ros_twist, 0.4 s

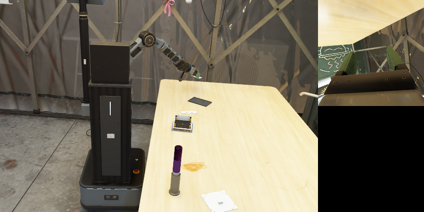R 333 -597 888, 49 -66 -57, 80 60 0, 73. Base. Camera -1890 -189 1613, 91 -6 -41, -4 -100 5

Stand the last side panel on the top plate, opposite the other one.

twist: {linear: {x: -0.016, y: -0.010, z: 0.000}, angular: {x: 0.00, y: 0.00, z: -0.02}}
gripper: {position: 0.067}
cmd_vel: {linear: {x: 0.000, y: 0.000}, angular: {z: -0.041}}
